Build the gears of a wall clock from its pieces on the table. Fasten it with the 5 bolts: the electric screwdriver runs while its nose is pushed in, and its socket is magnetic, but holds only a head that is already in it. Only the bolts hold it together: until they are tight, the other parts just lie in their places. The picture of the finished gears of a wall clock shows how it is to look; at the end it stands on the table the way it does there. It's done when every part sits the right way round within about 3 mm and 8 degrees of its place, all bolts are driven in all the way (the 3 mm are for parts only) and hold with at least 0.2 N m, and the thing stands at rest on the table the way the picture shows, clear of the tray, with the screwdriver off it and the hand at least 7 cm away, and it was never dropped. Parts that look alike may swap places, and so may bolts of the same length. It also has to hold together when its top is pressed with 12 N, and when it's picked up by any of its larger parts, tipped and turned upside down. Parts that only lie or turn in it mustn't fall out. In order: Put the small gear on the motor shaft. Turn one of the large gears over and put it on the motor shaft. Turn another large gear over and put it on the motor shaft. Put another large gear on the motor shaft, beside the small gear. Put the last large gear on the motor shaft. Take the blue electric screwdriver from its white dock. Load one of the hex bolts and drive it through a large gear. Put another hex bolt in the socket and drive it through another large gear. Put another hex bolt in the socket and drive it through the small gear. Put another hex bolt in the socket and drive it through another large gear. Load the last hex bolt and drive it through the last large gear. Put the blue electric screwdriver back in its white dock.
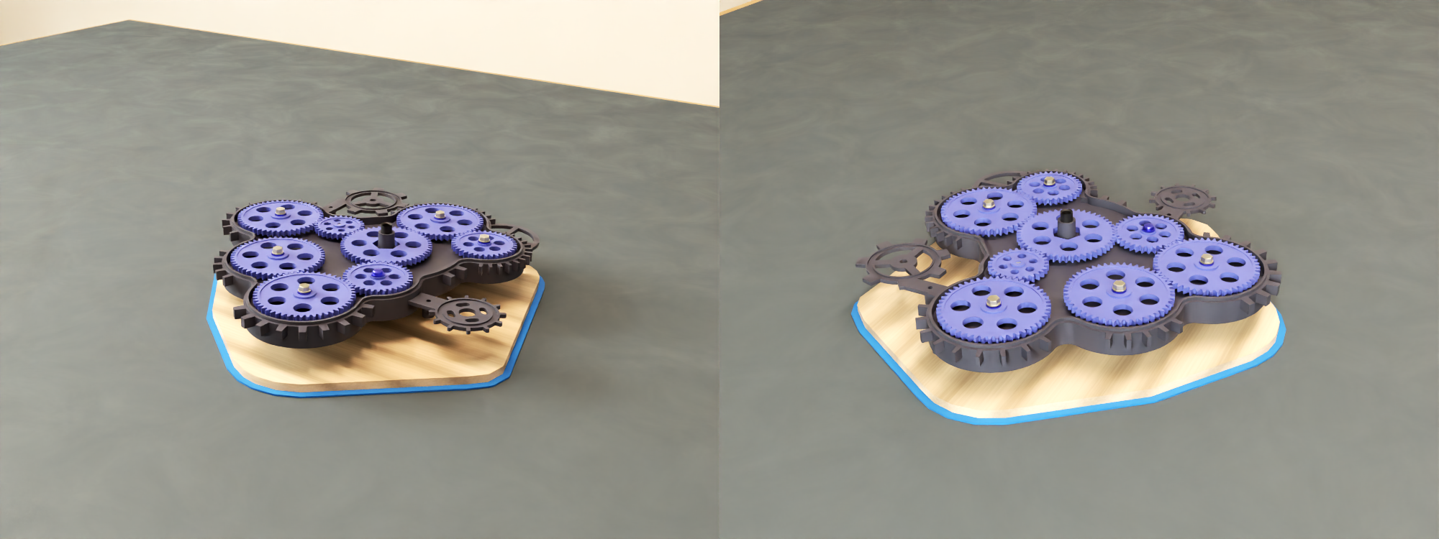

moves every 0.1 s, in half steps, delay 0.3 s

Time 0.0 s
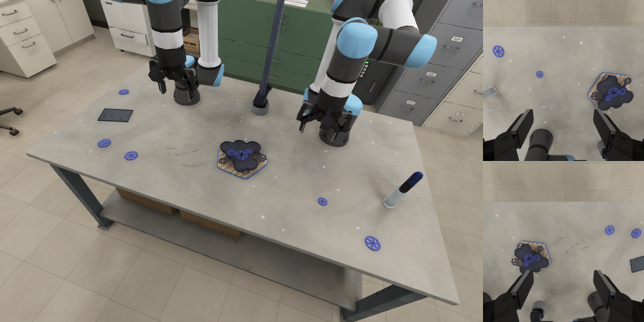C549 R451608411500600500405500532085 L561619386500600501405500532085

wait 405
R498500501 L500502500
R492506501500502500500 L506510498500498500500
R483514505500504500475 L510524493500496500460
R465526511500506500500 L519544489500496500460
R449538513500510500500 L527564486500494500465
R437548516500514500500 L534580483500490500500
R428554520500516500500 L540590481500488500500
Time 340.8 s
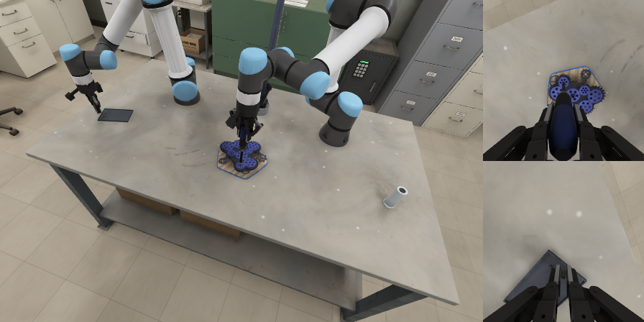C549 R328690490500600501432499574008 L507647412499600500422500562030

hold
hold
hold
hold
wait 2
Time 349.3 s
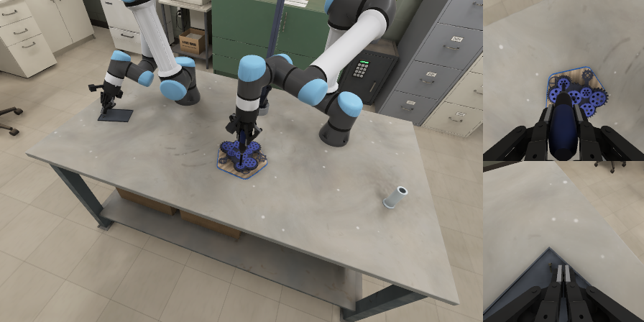C549 R332694494458582461432499573002 L507652411500600500422500562030

R509498505499474498500
R509500507499472498500
R510500509500472500500
R509500505500476500500
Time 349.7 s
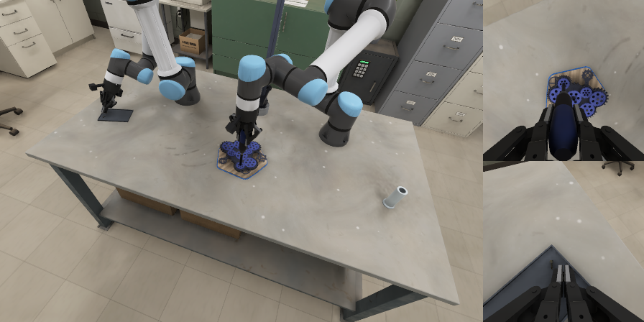C549 R333693495463582456423499564002 L507652411500600500422500562030

R506502504500482500500
R503504503500490500500
R501504502
hold
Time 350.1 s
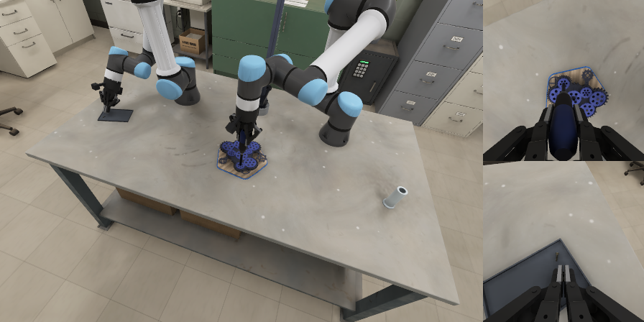C549 R335693496472582450412499548002 L507652411500600500422500562030

R500502500502500499504
hold
hold
R500500500
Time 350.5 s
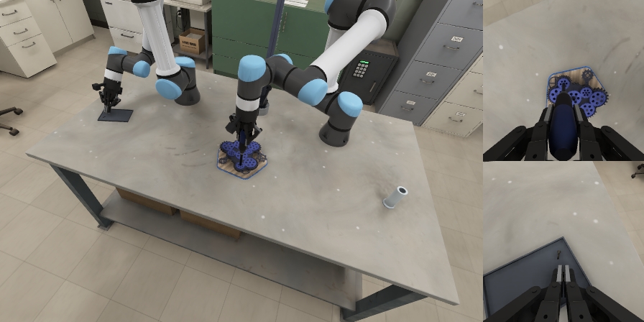C549 R335694496473582449411499546002 L507652411500600500422500562030

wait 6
R500500500504500498500 L500504500
R499500498508500494500 L500500500
R499502498514500492500 L500492500
R499502498521500489500 L500484500
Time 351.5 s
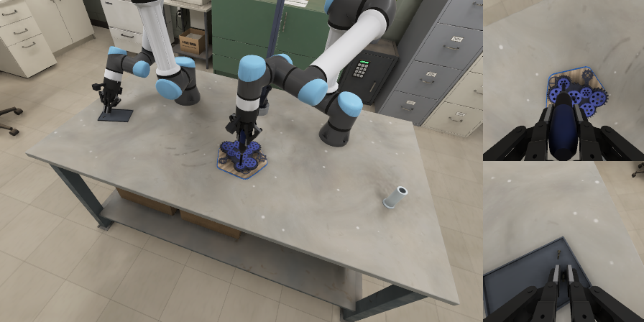C549 R335694496473582449411499546010 L507652411500600500422500562030

R499502498527500486500 L500476500
R499502498530500485500 L500470500
R499502498532500484500 L500478500
R499502498530500485500 L500486500
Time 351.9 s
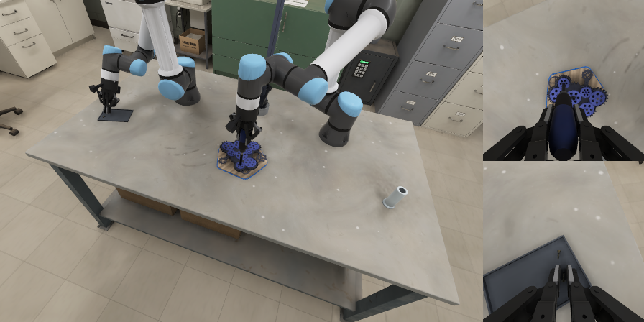C549 R335694496479589459411500546010 L507651412500600500422500562030

R498500496530500485500 L500492500
R498500496527500486500
R498500496522500490500
R499500498517500493500
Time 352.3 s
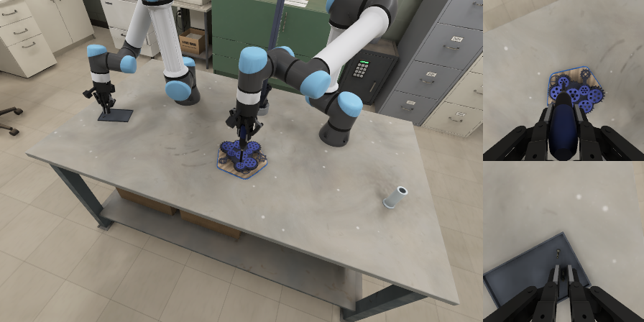C549 R335695495490598481411500546010 L507646412499600500422500562030

R499502498509500496500
R500502500504500498500
R500500500502500499500
hold
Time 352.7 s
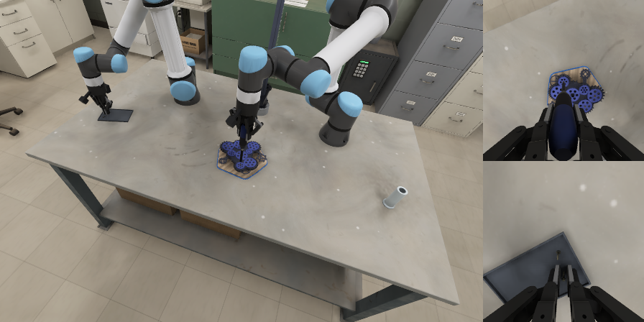C549 R334695495499600498411500546010 L507646412499600500422500562030

hold
hold
hold
hold
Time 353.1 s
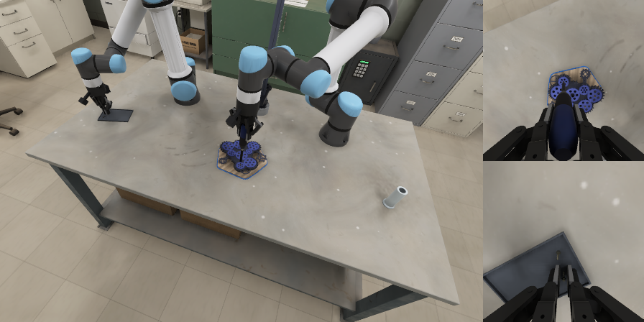C549 R334695495500600500411500546010 L507646412499600500422500562030

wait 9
R500500500500500500497
hold
hold
R500500500500500500497
hold
hold
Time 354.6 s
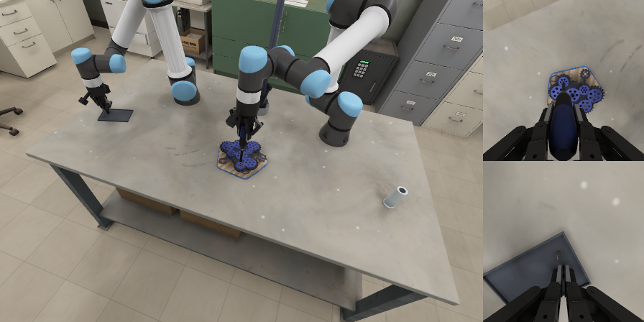C549 R334695495500600500411500546003 L507646412499600500422500562030

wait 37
R500498500 L499496503
R498492501 L493492505500504500500
R502484499 L481488512500506500500
R510470493498500496500 L468484522500510500500
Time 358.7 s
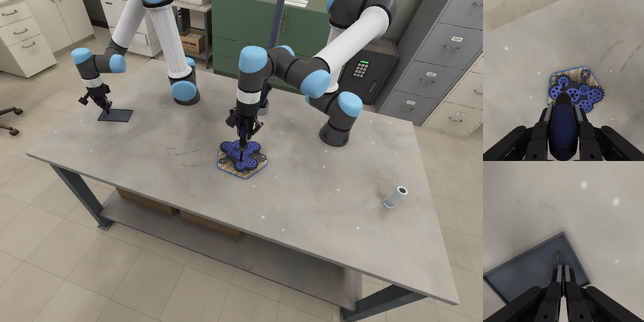C549 R335695495500600500411500546002 L507646412499600500422500562030

R521458489499500492500 L453478533500516500500
R539448483498502486500 L441476541500520500500
R555448476498502479500 L433478546500524500500
R569452468498504475500 L430482550500524500500
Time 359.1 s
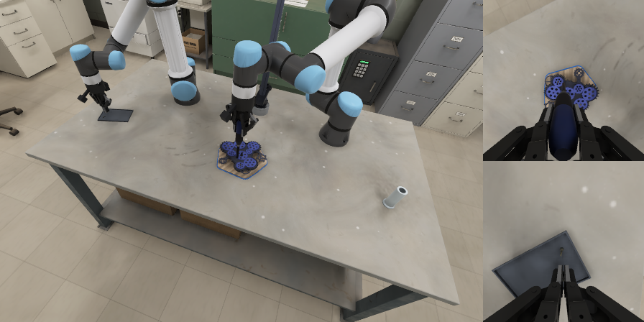C549 R337689493502600500411502546002 L500643416500600500427500568030

R581462461500504470500 L428480551501524502500
R588476457501504467500 L429478553501526502500
R593488458505506465500 L431478552501524502500
R595494457506506465500 L434482548501522502500
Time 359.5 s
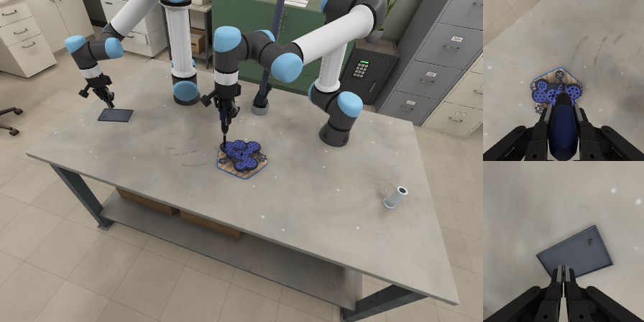C549 R349679488516599498414515548002 L487639426500600500439501579030

R595498457508506464500 L442486542502520499500
R596498454512508462500 L455490537500514500500
R596498454515508465500 L469494529501508502500
R594498455518506466500 L482498519501504502500
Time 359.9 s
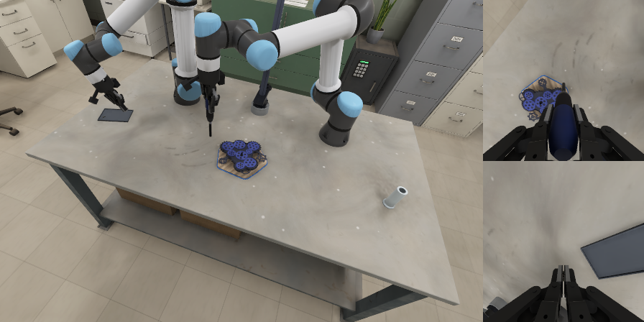C549 R369677478540592501421533552002 L472635437500600500454500589030

R595498457522506466500 L492502508
R597498458525508467500 L499500503
R597498458526508469500
R595498459529506470500 L500498500
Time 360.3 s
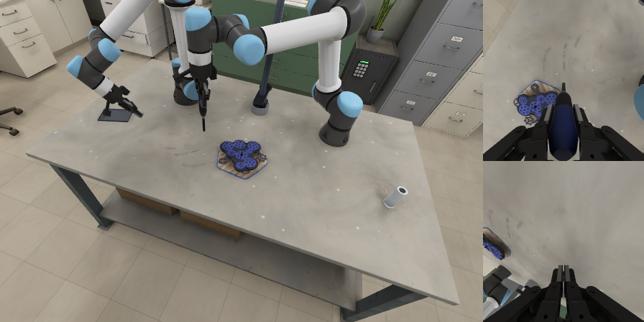C549 R390676469561579510434544561002 L465634442500600500459500591030

R595500459532506473500
R595500459535506476500
R595500459538504477500
R593500458539504479500
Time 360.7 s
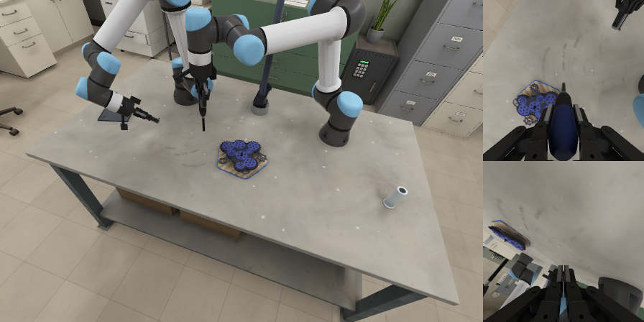C549 R411676460576561521446542573002 L465634443500600500459500591030

R593500458540504481500
R595502457543502484500
R592504460540502487500
R586506472535502489500
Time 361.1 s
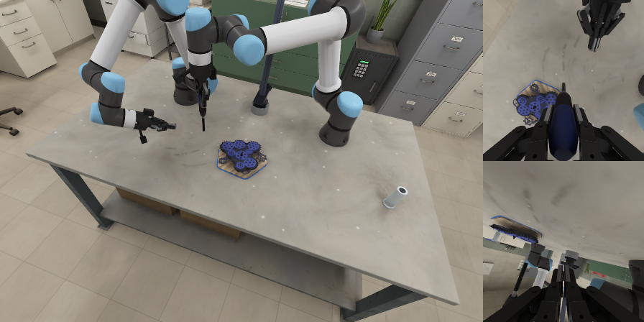C549 R435675449585538536454523586002 L465634443500600500459500591030

R575508483529502492500
R560508493519502494500
R545504502509502496500
R527502508
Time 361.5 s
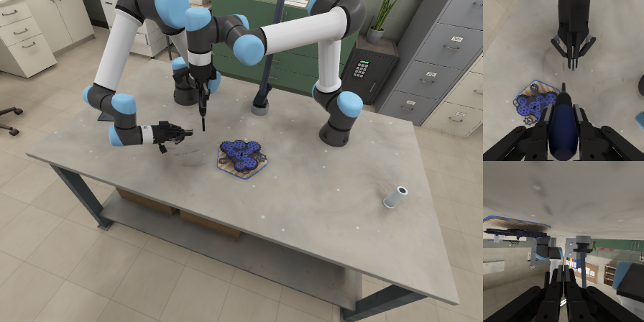C549 R452676443587523543454505589002 L465634443500600500459500591030

R516502506 L500498500500502500500
R505502502500500500500
L500498500500500500500
R500500500
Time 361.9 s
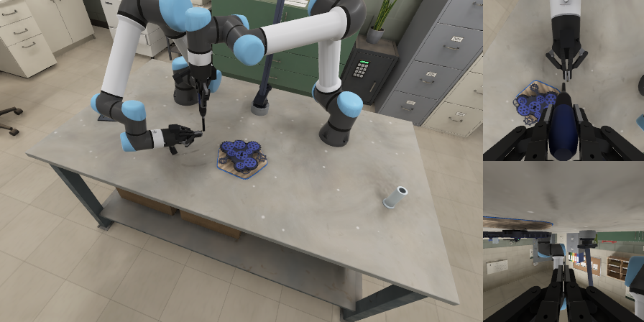C549 R460677444588518544455500589002 L465634443500600500459500591030

hold
hold
hold
hold
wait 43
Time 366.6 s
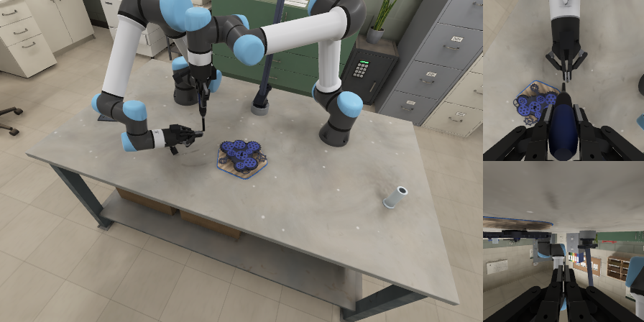C549 R460677444588518544455500589002 L465634443500600500460500592030

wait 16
L499500503
L497502503
L494504507500502500500
L491504508
L491506508500502500500
L494508507
R500498500 L497506503
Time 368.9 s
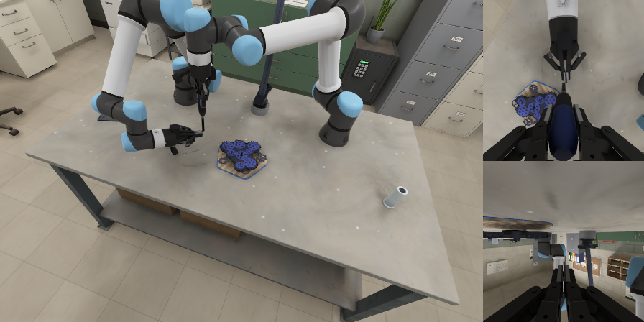C549 R460677444588518544455500589002 L464635444500600500461500592030

hold
L500500500
L503502501
L502502504
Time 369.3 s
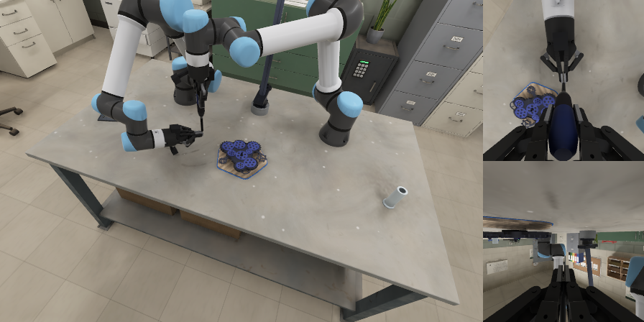C549 R460677444588518544455500589002 L463636445500600500461500592030

hold
L498502501500506500500
L498502501502510499500
L497502499502516499500
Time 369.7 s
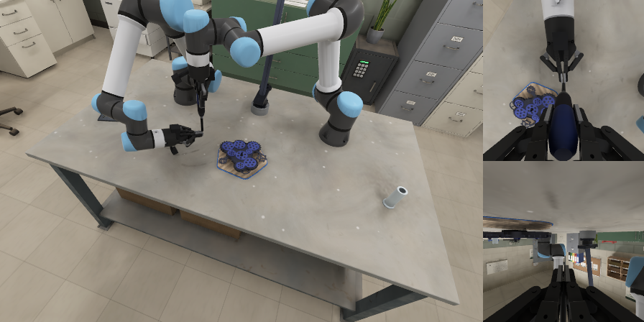C549 R460677444588518544455500589002 L464636445499600500461500592030

L499502498500522500500
L500502500501526502500
L502500499501528502500
L500502500500530500500
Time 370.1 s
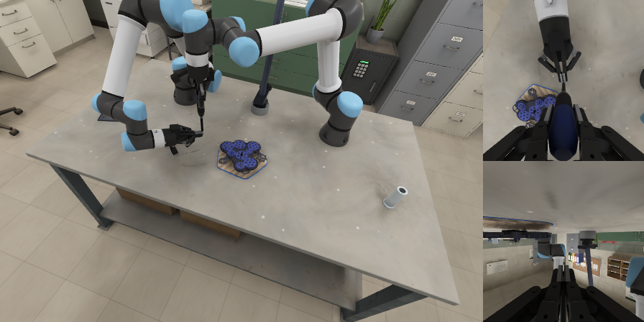C549 R460677444588518544455500589002 L463636445500600500473500596030

L500502500500530500500
L500502500500530500500
L500498500500528500500
L500500500500518500500
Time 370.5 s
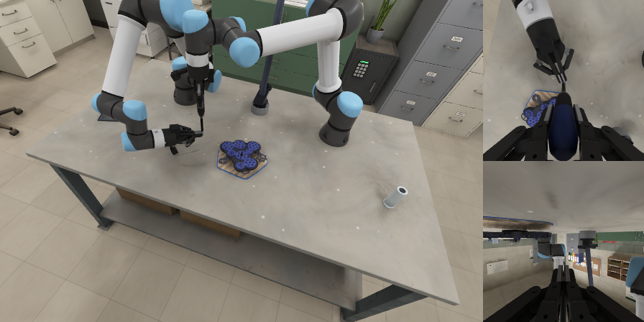C549 R460677444588518544455500589002 L463637445500600500492500600030

L500502500
hold
hold
hold
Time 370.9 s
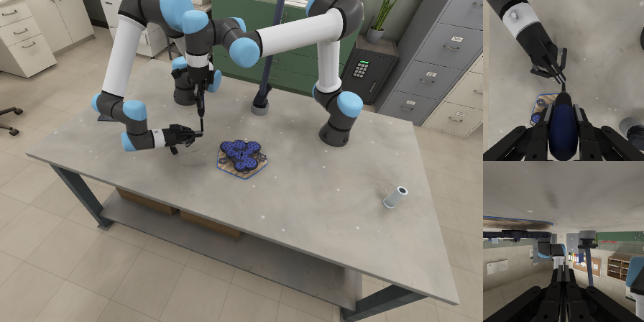C549 R460677444588518544455500589001 L463637445500600500509500600030

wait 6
R500500500500500500508
hold
hold
hold
L500496500500502500500
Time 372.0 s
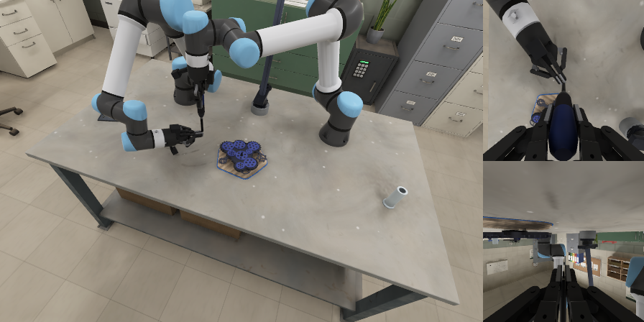C549 R460677444588518544455500589015 L463637445500600500509500600030

L500492500
L500492500
L500494500
hold
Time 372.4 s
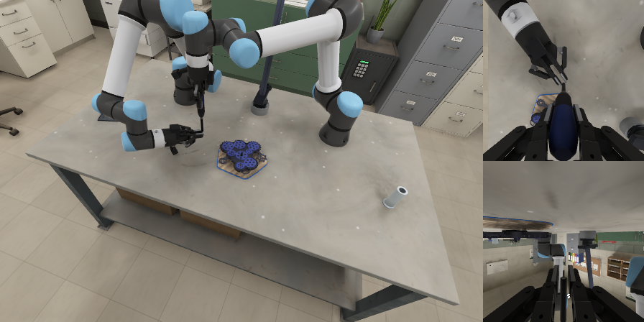C549 R460677444588518544455500589014 L463637445500600500509500600030

hold
hold
hold
hold
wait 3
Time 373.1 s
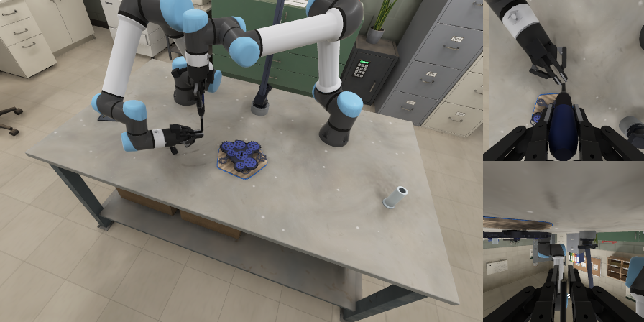C549 R460677444588518544455500589014 L463636445500600500510500600030

hold
hold
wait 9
R497500499 L502498499
R492500497 L507496501500498500500
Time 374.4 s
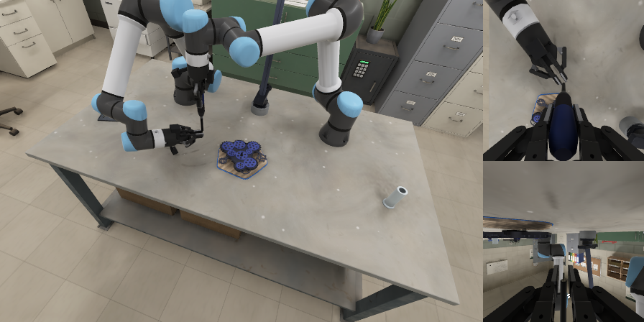C549 R460677444588518544455500589014 L463636445500600500510500600030

R481500495501500502495 L517496504500494500500
R464500498503504507500 L533498505500488500500
R445502504508508514500 L549500503500480500500
R428502514512512523500 L568502501500470500500
R417502525515516530500 L582504497500462500500
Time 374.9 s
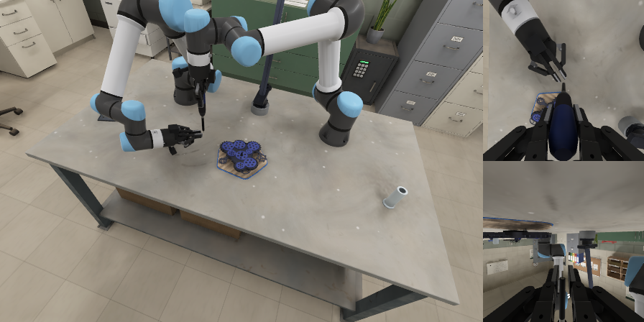C549 R458677443588519544455500589013 L465636445500600500507500600030

R413502536520522537500 L589506494500456500500
R409504542523526542500 L593510493501452497500
R407504542524528544500 L593510494501452497500
R406502541525530543500 L595510494499452498500
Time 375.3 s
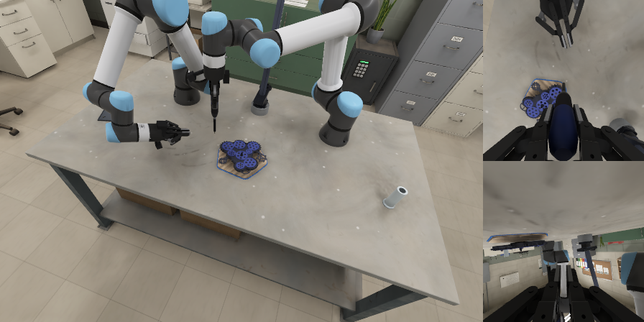C549 R441678447588531537468482593008 L482637445499600500481500598030

R406502541525534542500 L593512493499452498500
R406504541525538542500 L588514492499454498500
R406502539526540541500 L580516494499458498500
R405500537526542541500 L565518494499466498500
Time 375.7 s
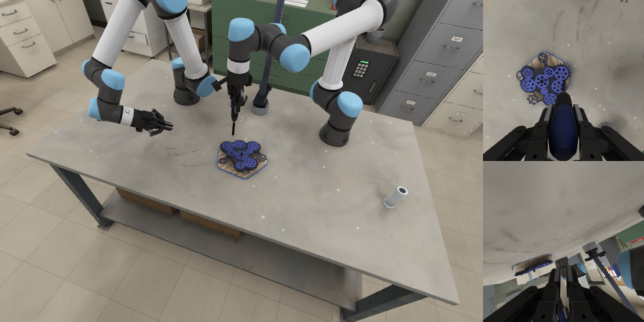C549 R423678455583550526495461592008 L500639444499600500451499587030

R404502539526546541500 L544522496501478497500
R405502541526550539500 L525520498499486498500
R406502545526554539500 L513514499
R406502545525554537500 L504508498
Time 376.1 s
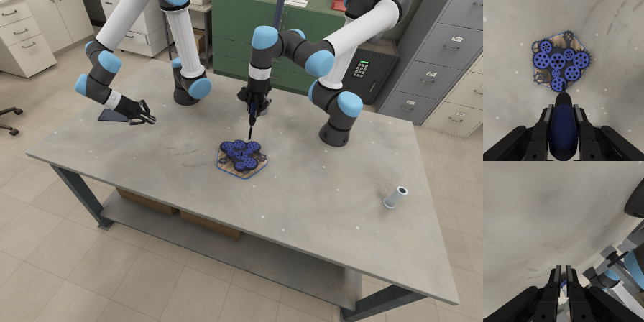C549 R399679465569571511541448575008 L519644442499600500424499565030

R405502543525558537500 L500504500
R405502541522560536500
R406502541520560535500
R410502539519562533500
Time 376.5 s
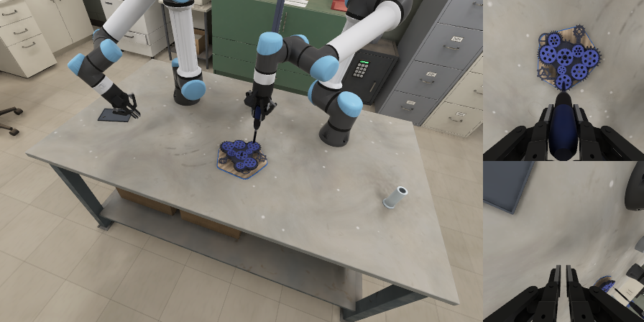C549 R378679475550587501579454539008 L521647442500600499422500562030

R412502538519562533500
R416510537516560532500
R421522534513558529500
R431532532509552526500
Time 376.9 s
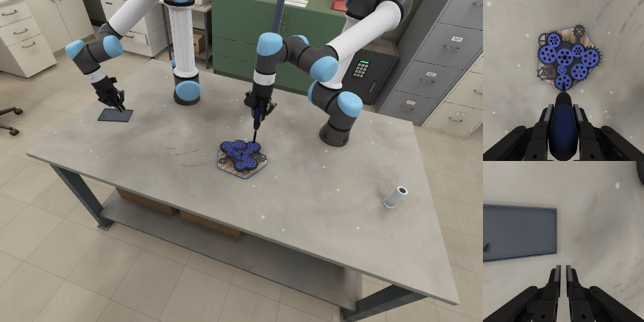C549 R360679483529596497596471497008 L521647442500600499422500562030

R447536523507540521500
R461536517505528517500
R477528508503516512500
R490516502502508506500
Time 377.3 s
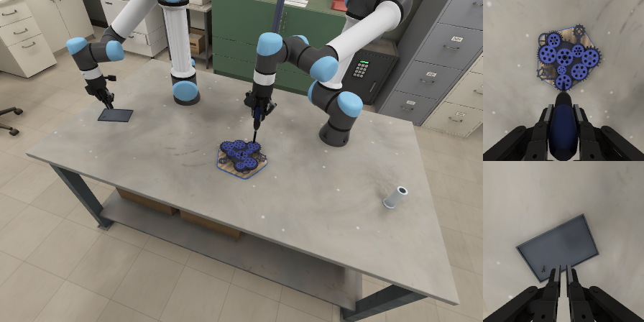C549 R341684491506600498587494451008 L521647442500600499422500562030

hold
hold
hold
hold
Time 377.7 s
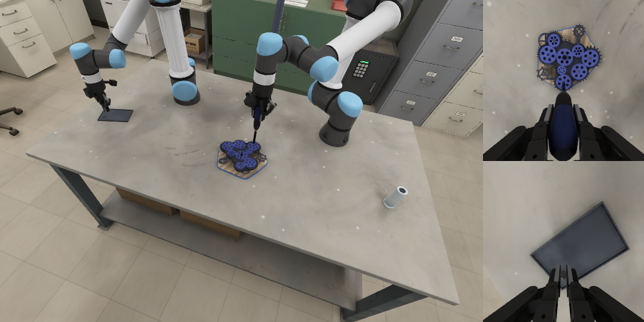C549 R337690493500600500581500441008 L521647442500600499422500562030

R500500500
hold
hold
hold
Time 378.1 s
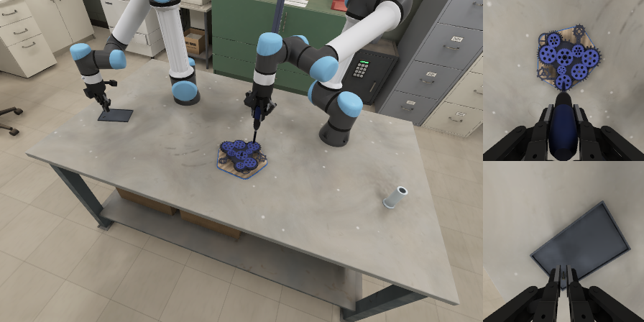C549 R337690493500600501581500441008 L521647442500600499422500562030

hold
hold
hold
hold
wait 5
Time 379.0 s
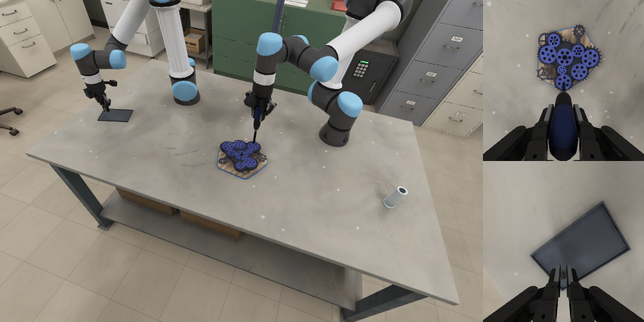C549 R337690493500600501581500441008 L521647442500600499422500562030

hold
hold
hold
hold
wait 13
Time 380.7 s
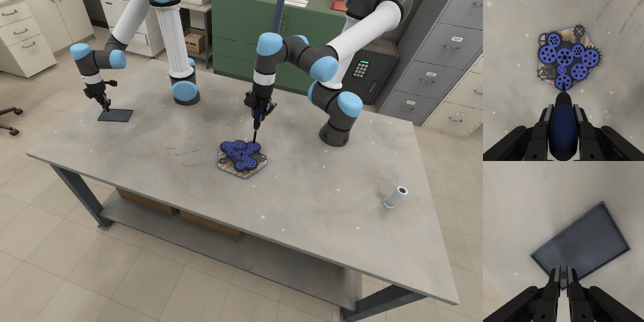C549 R337690493500600501581500441008 L521647442500600499422500562030

hold
hold
hold
hold
hold
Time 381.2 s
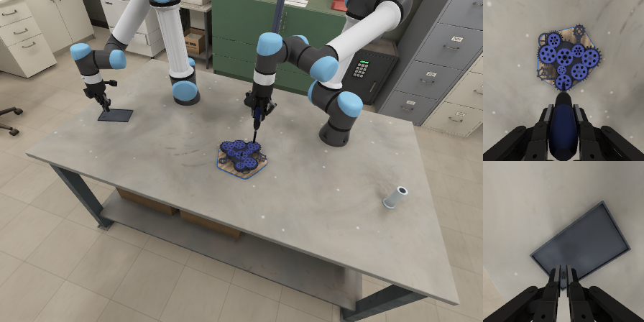C549 R337690493500600501581500441008 L521647442500600499422500562030

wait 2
R499502498
R496504495 L499500498
R494510492 L499504498
R493514490 L500506500
R493516490 L498506501
R492516491 L500506500
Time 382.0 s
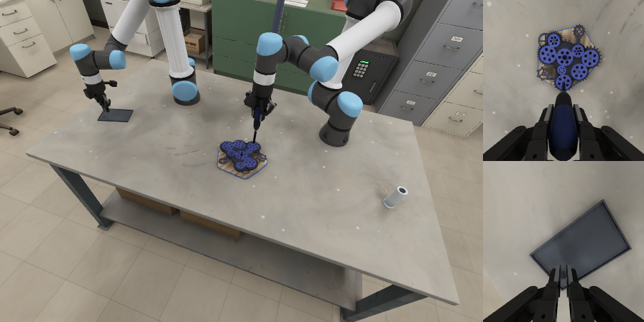C549 R336690492500600501581500441008 L521648442500600499422500562030

R495514493498498501500 L500506500
R498510496
R499506498
R500504500 L503504501
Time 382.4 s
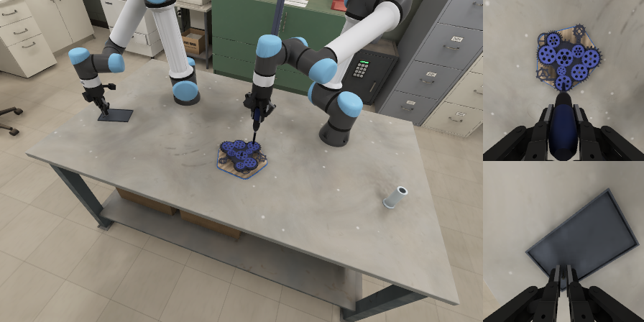C549 R335694490500600501581500442008 L521649442500600499422500562030

hold
hold
hold
hold
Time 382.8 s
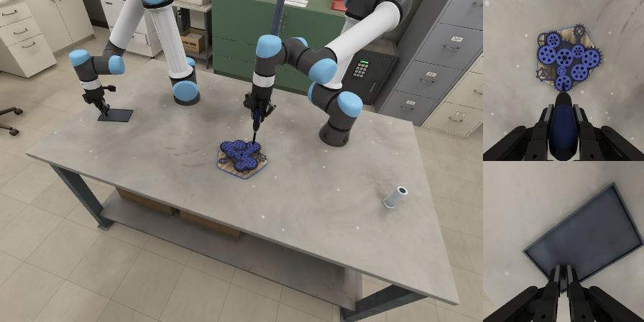C549 R335695490500600500582500442008 L521649442500600499422500562030

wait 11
R500500500500500500503
R500500500500500500503 L500500500
L500496500
R500500500500500500496 L500490500
L501482502
